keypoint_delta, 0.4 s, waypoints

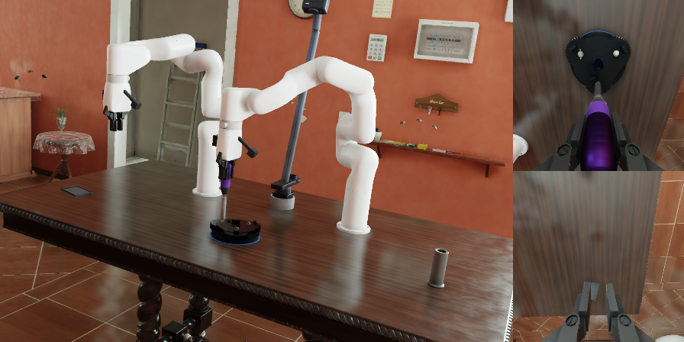R -481 330 1934, 1 100 -1, -51 0 -86, 20. L -65 433 1770, -1 100 0, -46 -1 -89, 32. Camera 649, 2 23 97, 100 -9 0

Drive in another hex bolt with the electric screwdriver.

R500500500 L501509501513500527484500470
